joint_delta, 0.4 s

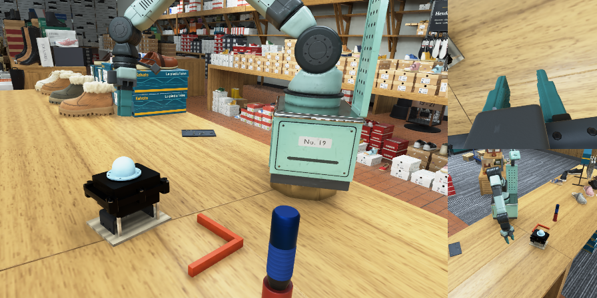R joints 7 45 16 92 1 44 -35, 530 46 188, -2 20 -98, 62 -77 -16, 38. Camera 81 870 389, 17 -93 -32, -98 -19 4

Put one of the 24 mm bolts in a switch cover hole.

R618516510502525475425497
